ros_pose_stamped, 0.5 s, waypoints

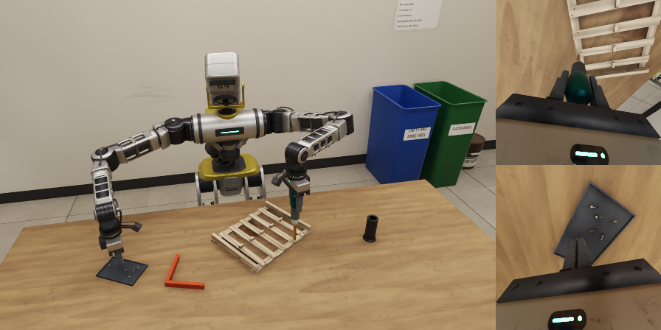R 462 -444 34, 0 1 -100, 97 26 0, 2. L 459 185 174, 0 2 -100, -98 -21 -1, 37. Base. Camera 1445 -112 931, -86 12 -50, 15 99 -4
right_pose: {position: {x: 0.4622, y: -0.4438, z: 0.0338}, orientation: {x: -0.608, y: -0.794, z: -0.003, w: 0.001}}
right_gripper: {position: 0.0018}
left_pose: {position: {x: 0.4586, y: 0.1853, z: 0.1744}, orientation: {x: -0.777, y: 0.630, z: 0.004, w: 0.007}}
left_gripper: {position: 0.0368}
base: {forward: 0.0000, left: 0.0000, turn_left: 0.000}

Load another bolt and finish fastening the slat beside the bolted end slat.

right_pose: {position: {x: 0.4593, y: -0.3538, z: 0.0698}, orientation: {x: -0.622, y: -0.774, z: -0.093, w: 0.073}}
right_gripper: {position: 0.0000}
left_pose: {position: {x: 0.4586, y: 0.1854, z: 0.1693}, orientation: {x: -0.776, y: 0.630, z: 0.003, w: 0.005}}
left_gripper: {position: 0.0272}
base: {forward: -0.0001, left: 0.0000, turn_left: 0.000}
